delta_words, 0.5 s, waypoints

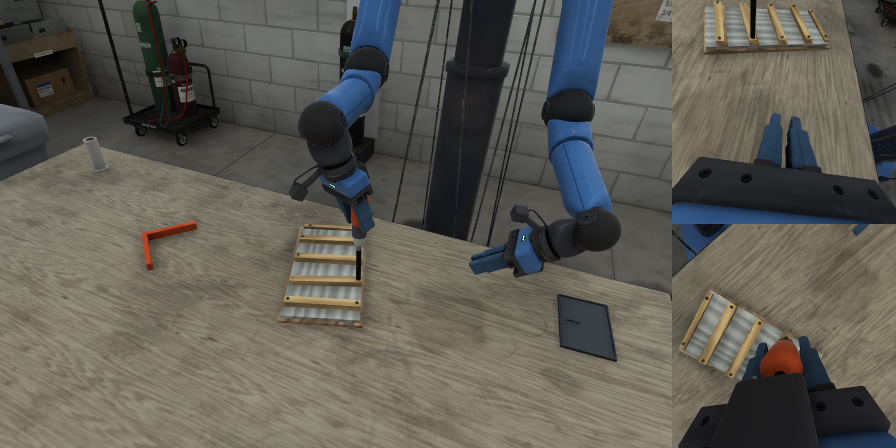R 49 491 707, 32 94 10, 58 -11 -80, 39. L 296 580 679, -70 63 33, 43 0 90, 12. Base. Camera 665, 0 58 82, 100 -1 0

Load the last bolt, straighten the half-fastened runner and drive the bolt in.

R left 4 down 9 away 41 tipnear 16 tipright 2 close 37 L left 1 down 1 tipaway 0 B500500500
